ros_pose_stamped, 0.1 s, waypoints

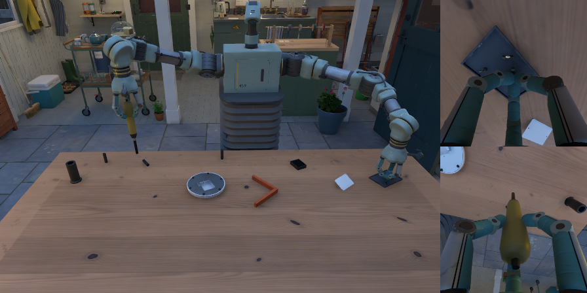R 485 -500 1072, 0 0 -100, -26 -97 0, 25, tips 0 -20 145, 19 11 145, -17 10 146. L 516 540 785, -1 0 -100, 96 29 0, 0, tips 0 8 144, 6 -3 143, -6 -3 143. Base. Camera 1535 -150 1545, -86 -1 -51, 0 100 -1
right_pose: {position: {x: 0.4852, y: -0.4996, z: 1.0716}, orientation: {x: 0.992, y: -0.129, z: -0.001, w: 0.001}}
right_gripper: {position: 0.0250}
right_thumb: {thumb_x: 0.0000, thumb_y: -0.0197, thumb_z: 0.1452}
right_index: {index_x: 0.0189, index_y: 0.0110, index_z: 0.1452}
right_middle: {middle_x: -0.0173, middle_y: 0.0099, middle_z: 0.1455}
left_pose: {position: {x: 0.5164, y: 0.5400, z: 0.7852}, orientation: {x: -0.597, y: -0.802, z: 0.001, w: 0.002}}
left_gripper: {position: 0.0000}
left_thumb: {thumb_x: 0.0000, thumb_y: 0.0077, thumb_z: 0.1436}
left_index: {index_x: 0.0058, index_y: -0.0028, index_z: 0.1429}
left_middle: {middle_x: -0.0057, middle_y: -0.0027, middle_z: 0.1428}
base: {forward: 0.0000, left: 0.0000, turn_left: 0.000}

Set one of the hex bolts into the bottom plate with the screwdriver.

right_pose: {position: {x: 0.4851, y: -0.5000, z: 1.0726}, orientation: {x: 0.991, y: -0.132, z: -0.001, w: 0.000}}
right_gripper: {position: 0.0109}
right_thumb: {thumb_x: 0.0010, thumb_y: 0.0093, thumb_z: 0.1282}
right_index: {index_x: -0.0151, index_y: -0.0119, index_z: 0.1172}
right_middle: {middle_x: 0.0156, middle_y: -0.0094, middle_z: 0.1205}
left_pose: {position: {x: 0.5144, y: 0.5400, z: 0.7752}, orientation: {x: -0.597, y: -0.802, z: 0.001, w: 0.002}}
left_gripper: {position: 0.0098}
left_thumb: {thumb_x: 0.0000, thumb_y: 0.0128, thumb_z: 0.1467}
left_index: {index_x: 0.0110, index_y: -0.0061, index_z: 0.1470}
left_middle: {middle_x: -0.0109, middle_y: -0.0060, middle_z: 0.1469}
base: {forward: 0.0000, left: 0.0003, turn_left: 0.000}
